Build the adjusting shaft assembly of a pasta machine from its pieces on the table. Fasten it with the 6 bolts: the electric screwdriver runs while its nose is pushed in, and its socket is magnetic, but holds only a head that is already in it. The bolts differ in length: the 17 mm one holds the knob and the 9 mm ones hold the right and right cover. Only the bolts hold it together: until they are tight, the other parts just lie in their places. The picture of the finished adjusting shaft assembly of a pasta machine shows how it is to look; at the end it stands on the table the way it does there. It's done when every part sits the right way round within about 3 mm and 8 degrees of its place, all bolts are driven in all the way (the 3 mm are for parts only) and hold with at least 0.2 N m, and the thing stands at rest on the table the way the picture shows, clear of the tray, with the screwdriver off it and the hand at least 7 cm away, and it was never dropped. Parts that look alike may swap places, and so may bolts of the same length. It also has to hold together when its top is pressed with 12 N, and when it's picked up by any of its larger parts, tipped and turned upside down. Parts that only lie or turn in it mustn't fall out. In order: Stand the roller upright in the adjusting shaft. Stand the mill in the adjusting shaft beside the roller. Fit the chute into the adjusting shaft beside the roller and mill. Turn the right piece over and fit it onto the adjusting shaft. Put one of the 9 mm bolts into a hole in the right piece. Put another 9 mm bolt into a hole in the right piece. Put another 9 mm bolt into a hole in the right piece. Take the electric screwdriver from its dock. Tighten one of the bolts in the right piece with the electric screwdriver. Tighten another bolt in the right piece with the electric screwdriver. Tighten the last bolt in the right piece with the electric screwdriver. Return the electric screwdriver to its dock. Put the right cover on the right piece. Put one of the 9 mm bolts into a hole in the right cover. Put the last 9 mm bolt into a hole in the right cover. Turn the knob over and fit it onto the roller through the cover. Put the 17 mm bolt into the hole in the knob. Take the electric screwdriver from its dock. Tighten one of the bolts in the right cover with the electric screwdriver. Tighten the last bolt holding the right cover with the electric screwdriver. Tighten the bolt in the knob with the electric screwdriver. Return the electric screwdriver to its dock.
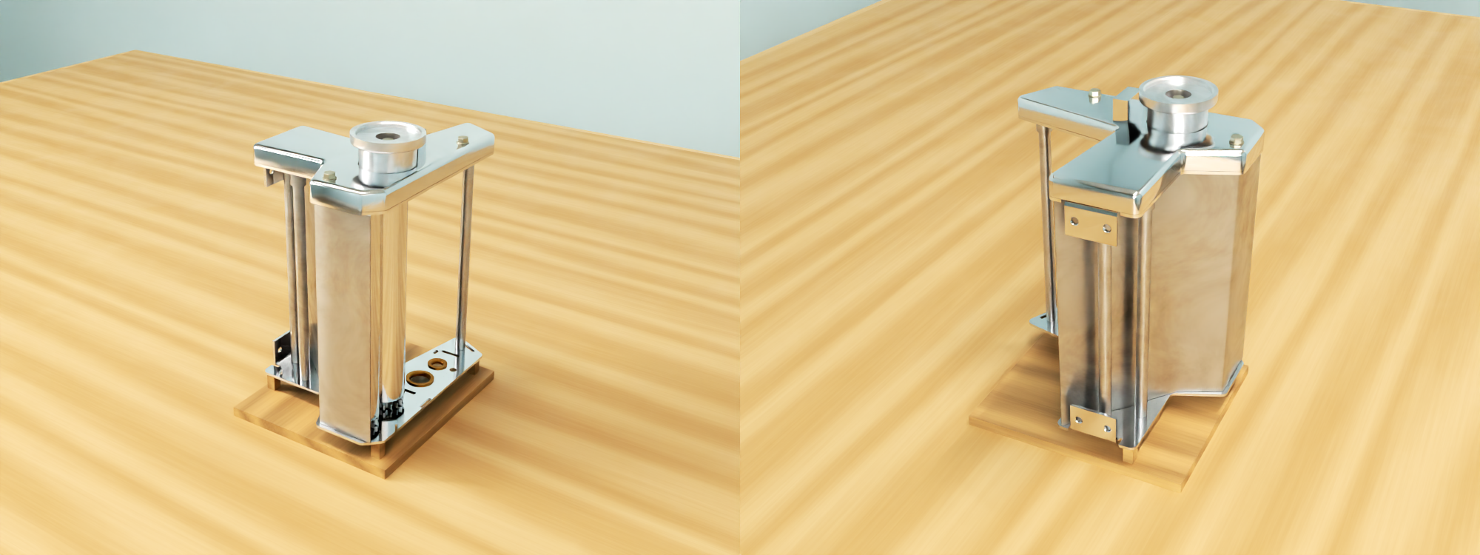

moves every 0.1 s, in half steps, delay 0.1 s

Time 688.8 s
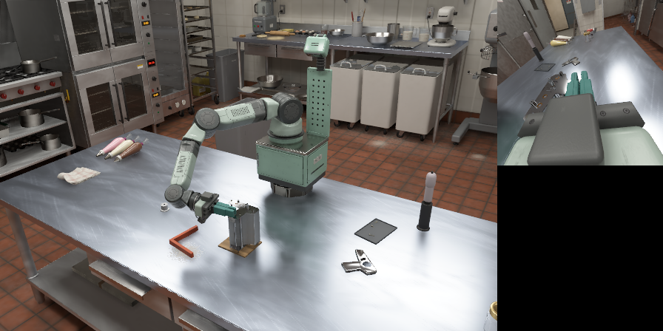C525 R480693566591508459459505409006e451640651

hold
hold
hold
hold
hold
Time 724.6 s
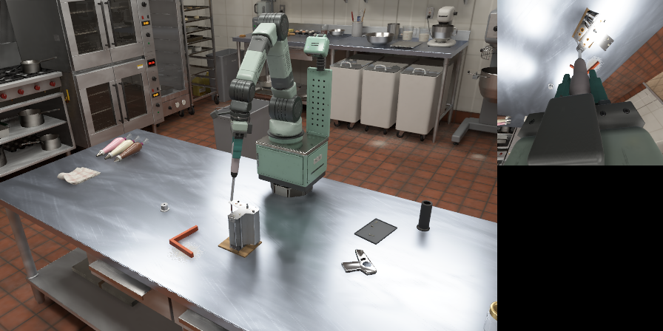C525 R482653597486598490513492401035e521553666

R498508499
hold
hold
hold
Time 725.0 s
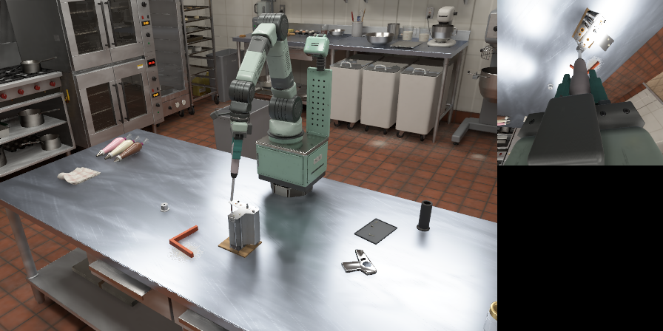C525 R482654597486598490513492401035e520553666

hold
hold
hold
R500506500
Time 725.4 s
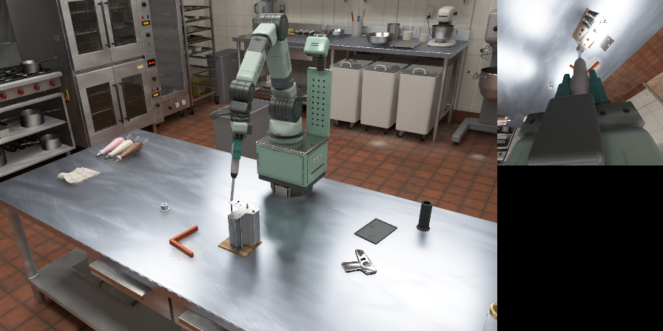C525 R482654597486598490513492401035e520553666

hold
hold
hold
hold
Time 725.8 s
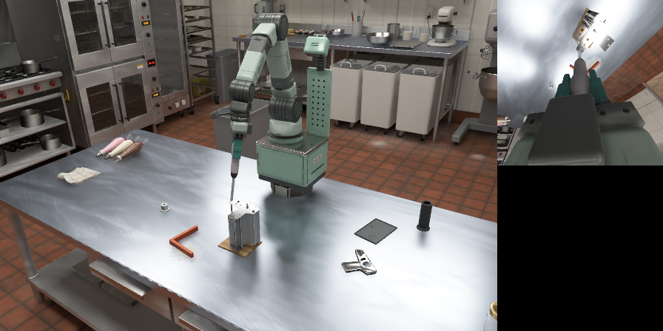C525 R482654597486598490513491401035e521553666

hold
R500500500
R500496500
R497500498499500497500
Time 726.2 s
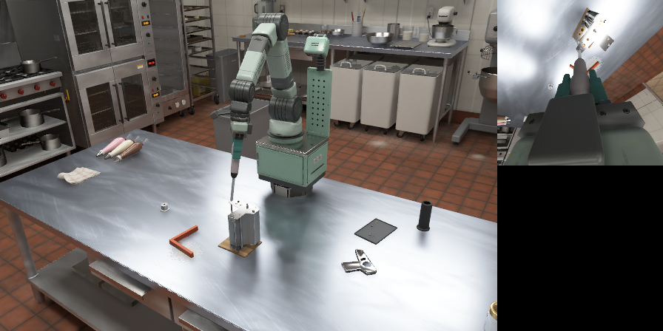C525 R482653597486598490513492401035e521553666

R492502493503500495500
R487502490504500493500
R485502489505500491500
R484502488506500490500
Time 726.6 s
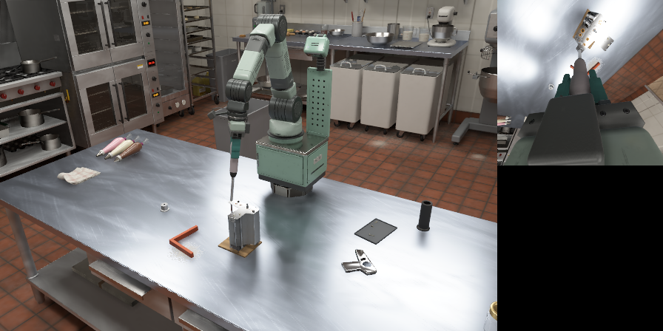C525 R480652596489599492513494401035e519554664

R484502488506500490500
R485502489505500491500
R489504491504500493500
R489502491504500493500
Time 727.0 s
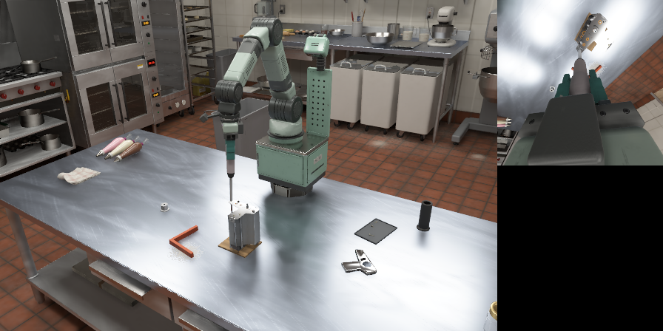C525 R477652594497600497513498401035e514556659

R491502492503500495500
hold
R498502499500500500500
hold
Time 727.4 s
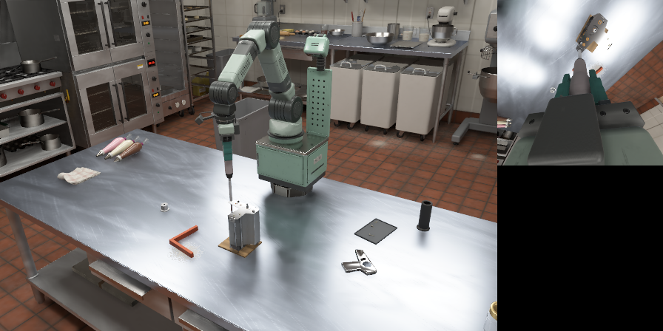C525 R475652593500600500513500401035e511558657

hold
hold
hold
hold
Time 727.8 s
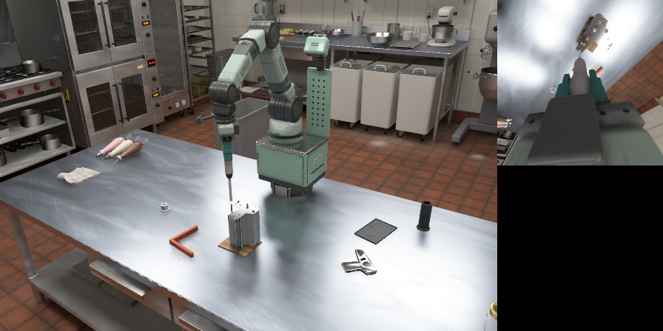C525 R475652593501600500513500401035e511558657

R500506500
R500508500
R500508500
R500508500
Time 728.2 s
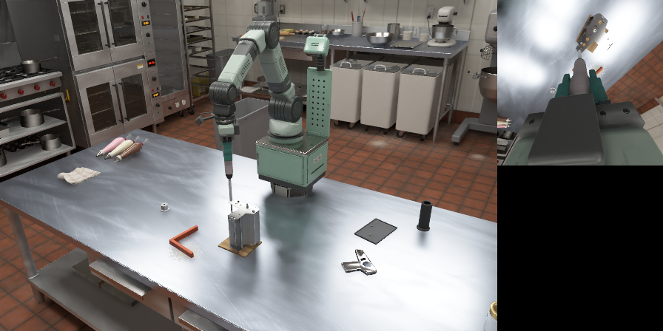C525 R475652593501600500513500401035e511558656

R500508500
hold
hold
R500508500
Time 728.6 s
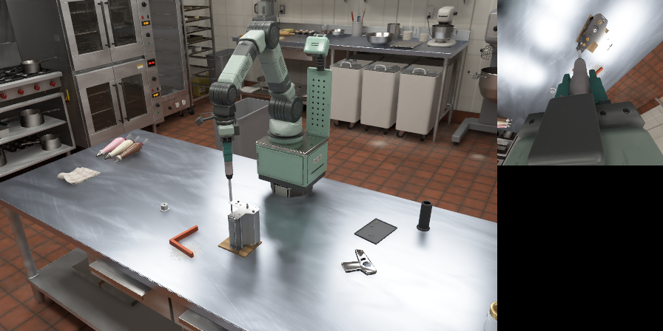C525 R475653593501600500513500401035e511558656

hold
hold
hold
hold
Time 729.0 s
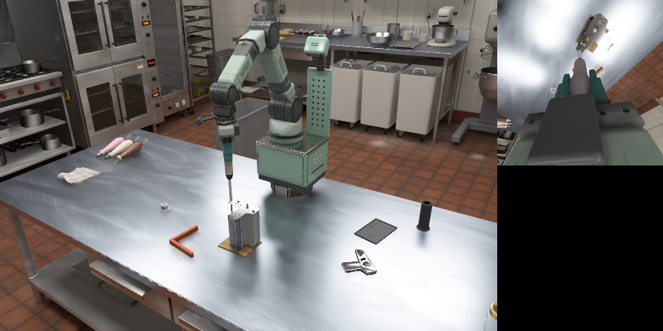C525 R475653593501600500513500401035e511558656

R500508500
hold
hold
hold
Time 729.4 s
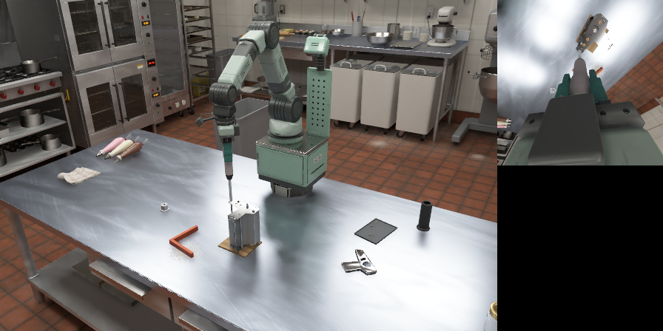C525 R475653593501600500513500401035e511558656

hold
hold
R500508500
hold
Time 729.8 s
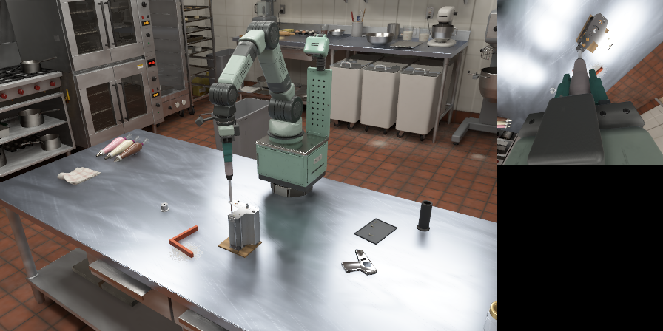C525 R475653593501600500513500401035e511558656

hold
hold
hold
hold
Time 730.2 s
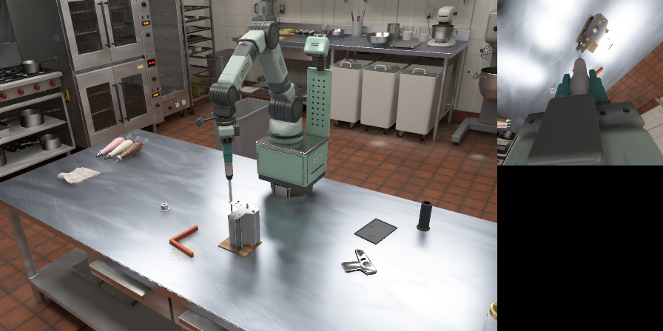C525 R475653593501600500513500401035e511558656

R500508500
hold
hold
hold
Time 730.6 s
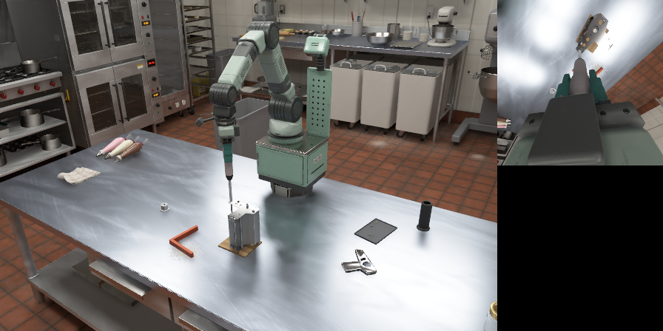C525 R475654593501600501513500401035e511559656

hold
hold
R500508500
hold
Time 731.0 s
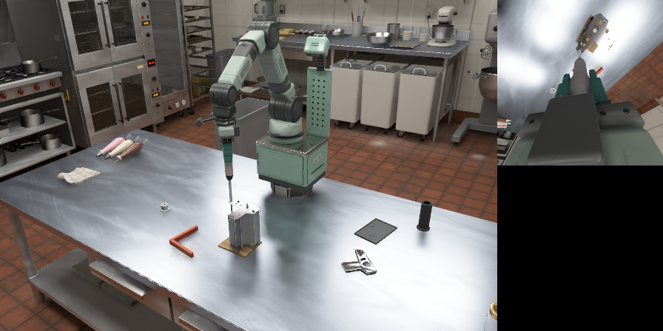C525 R475654593500600500513500401035e511559656

hold
hold
hold
hold
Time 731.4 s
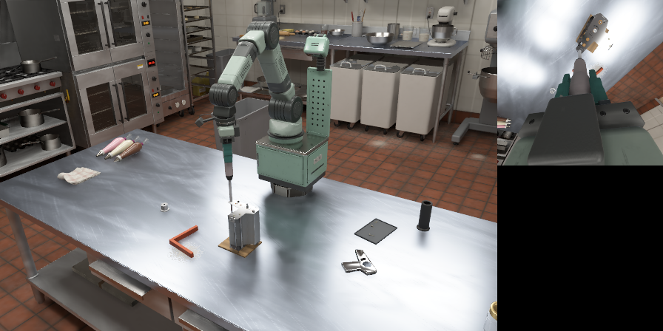C525 R475654593500600500513500401035e511559656

hold
hold
Re465504517
hold
hold
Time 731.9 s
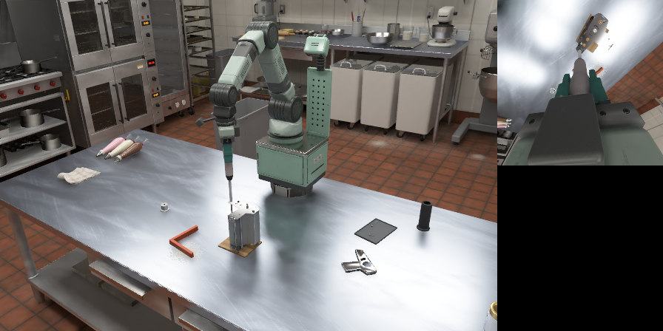C525 R475654592500600501513501401035e508559657

hold
hold
hold
hold
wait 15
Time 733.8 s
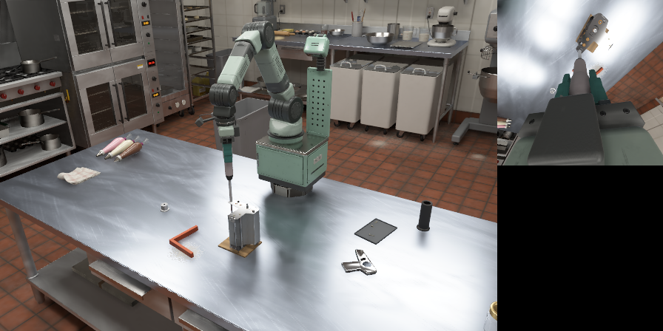C525 R475654593500600501513500401035e507559658

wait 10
R500506500
R500504500
R500500500
R500496500
R500488500
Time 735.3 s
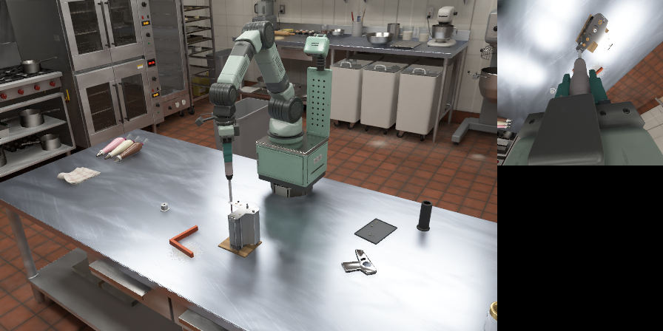C525 R475653593501600500513500401035e507559658

R500480500
R502468497
R506462490
R511466472
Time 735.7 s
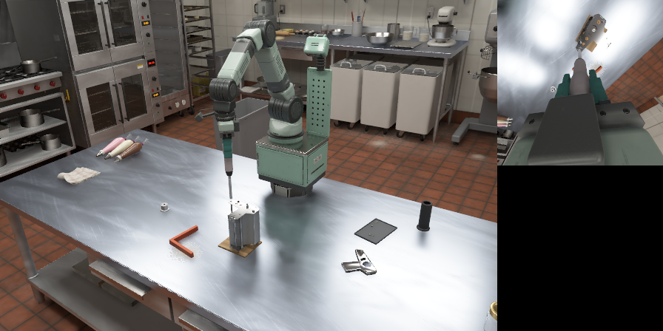C525 R476648592500600500513500401035e508558660

R519474455
R528484435
R533494427
R531504430
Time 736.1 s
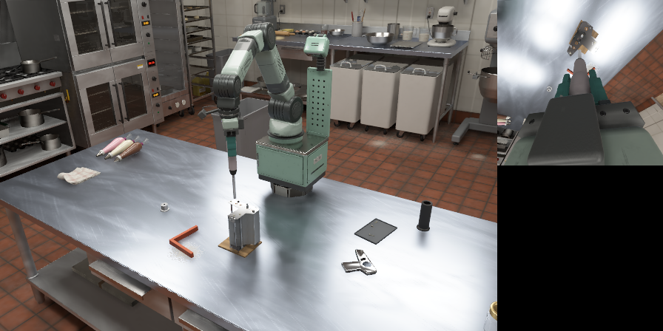C525 R480644581500600500513500401035e508560655

R526512439
R517518459
R509520475
R504516489
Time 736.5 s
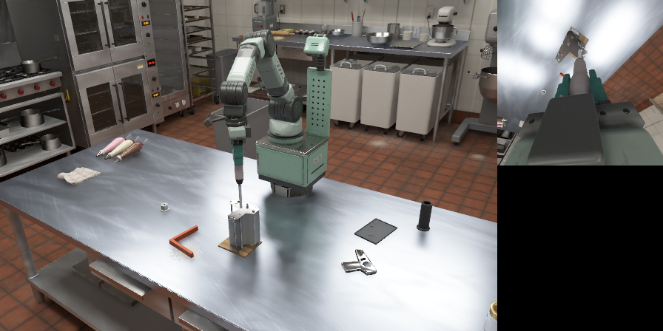C525 R485647570500600500513500401035e507565646

R501510498
hold
hold
R500498500
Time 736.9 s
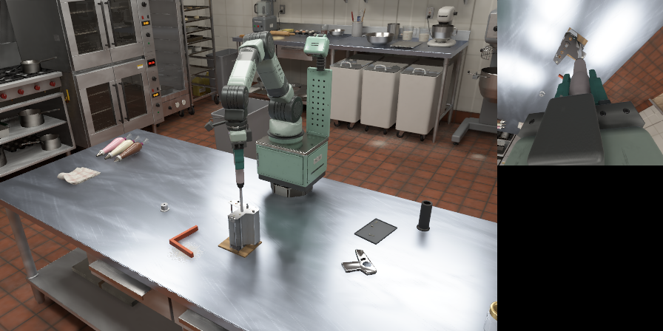C525 R486649569500600500513500401035e506566644

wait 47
R498500499
hold
R496500500
R493502500
R493504500
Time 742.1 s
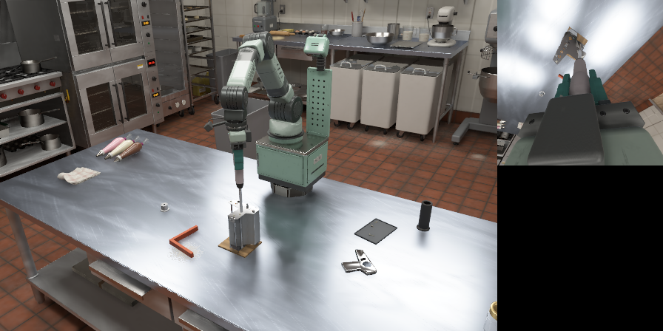C525 R485650569500600500513500401035e506567644

R496502500
R498500499
R498500499
hold
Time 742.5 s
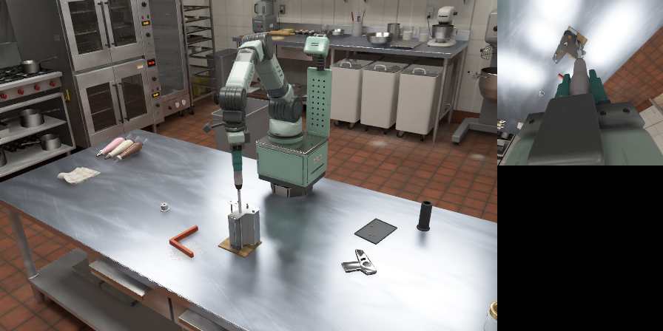C525 R484650569500600500513500401035e505567643

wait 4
R498500499
R497502501
R497504501
R500504500
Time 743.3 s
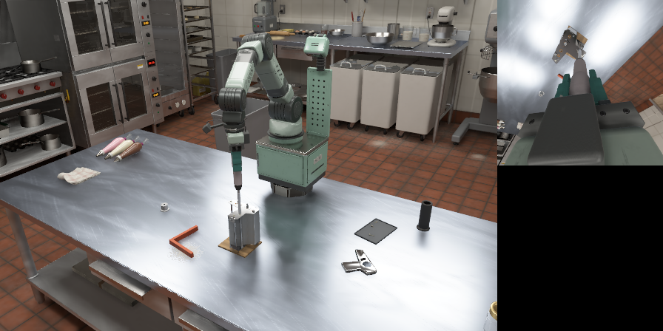C525 R484651569500600500513500401035e505567643

R500504500
R500498500
hold
hold
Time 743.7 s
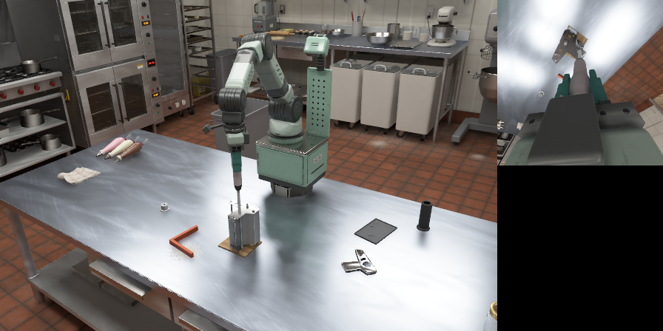C525 R484651569500600500513500401035e505567643

hold
hold
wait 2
R500502500
R500508500
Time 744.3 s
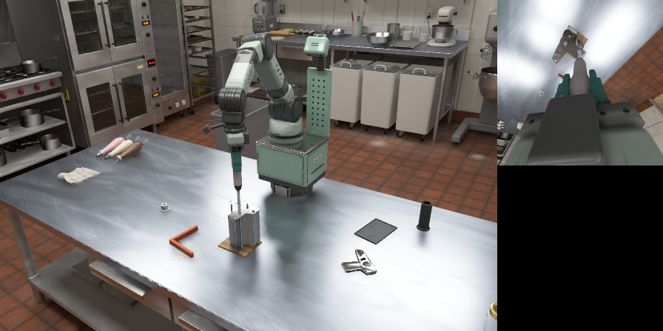C525 R484651569500600500513500401035e505567643

R500514500
R500514500
hold
R499510502
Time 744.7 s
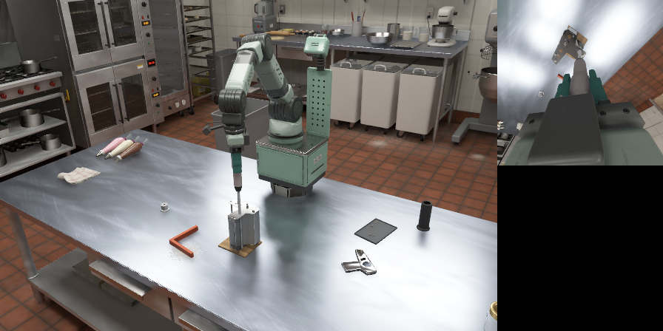C525 R484652568500600500513500401035e505568643

hold
hold
R502508501
R502510501
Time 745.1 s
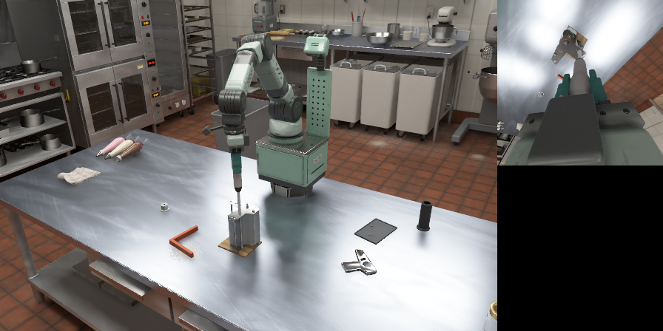C525 R484653568501600500513500401035e505568643

hold
hold
hold
hold
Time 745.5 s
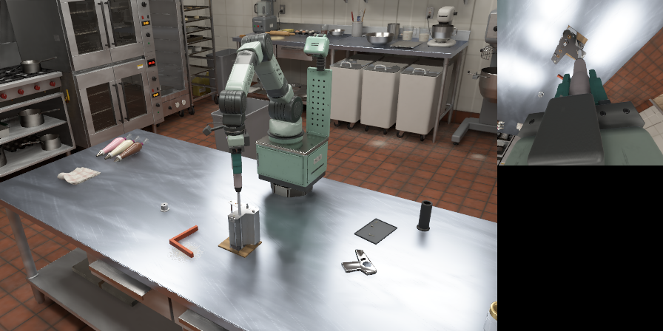C525 R484653568500600500513500401035e505568643

R499510502
hold
hold
hold
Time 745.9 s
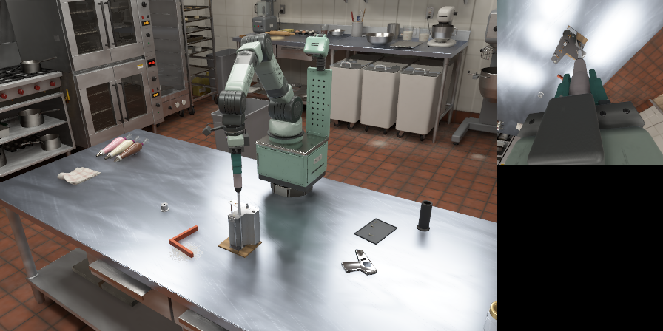C525 R484653568500600500513500401035e505568643

hold
R500510500
hold
hold
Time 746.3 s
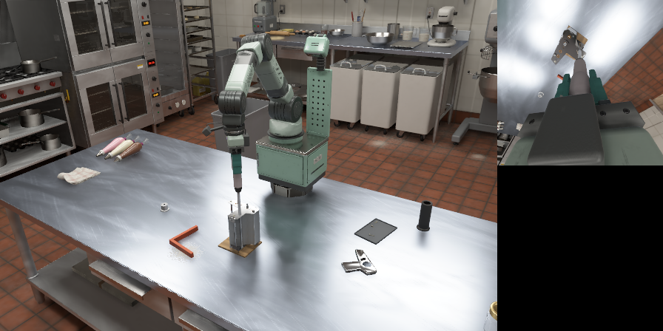C525 R484653568500600500513500401035e505568643

hold
R501510503
hold
hold
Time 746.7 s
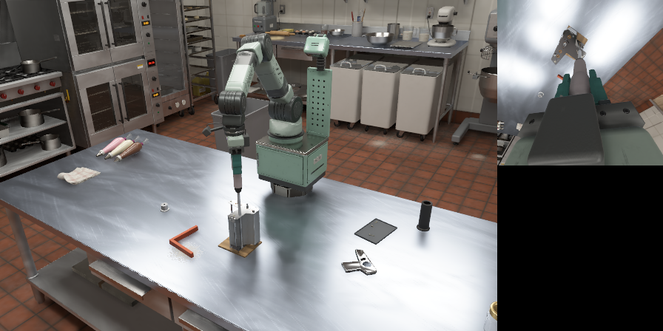C525 R484654568500600500513500401035e505568643

hold
hold
R500510500
hold
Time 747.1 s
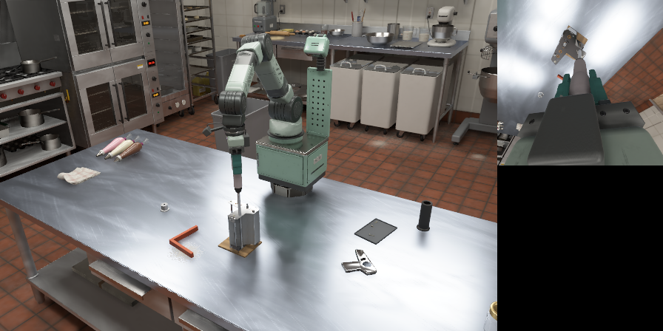C525 R484654568500600500513500401035e505568643

hold
hold
hold
hold
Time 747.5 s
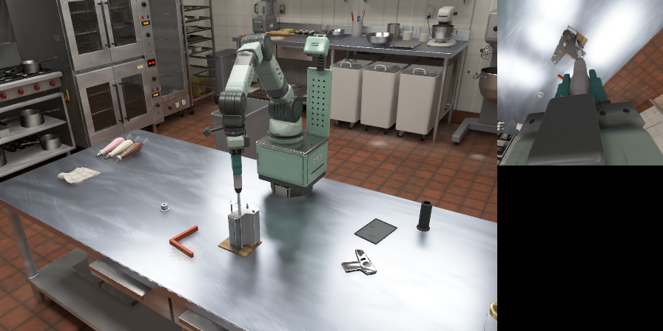C525 R484654568500600500513500401035e505568642

R499510502
hold
hold
hold
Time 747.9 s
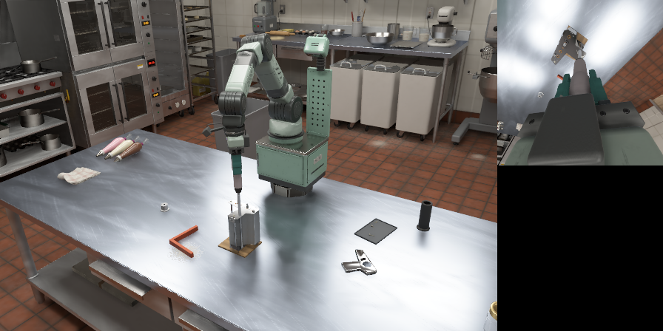C525 R484654568500600500513500401034e505568642

hold
Re475506507
hold
hold
hold
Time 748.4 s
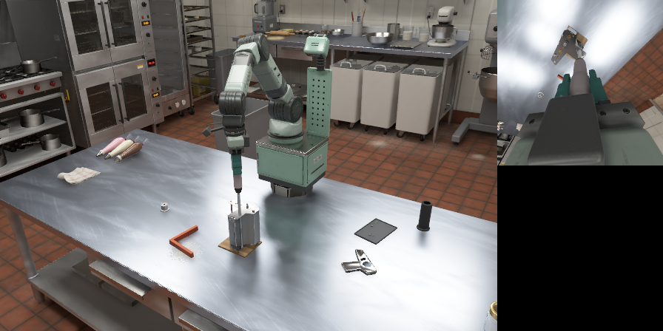C525 R484654568500600500513500401034e502569643

hold
hold
hold
hold
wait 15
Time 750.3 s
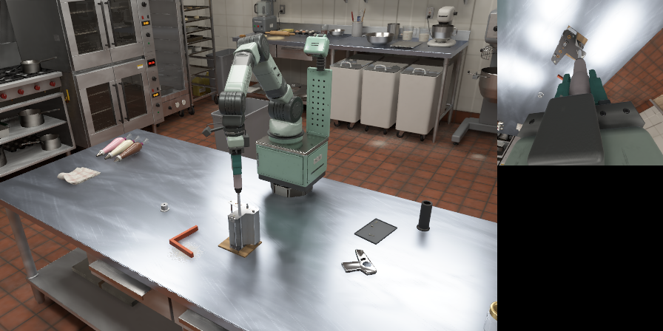C525 R484654568500600500513500401034e502569643

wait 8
R502508501
R502506501
R500502500
R499498502
R499494502
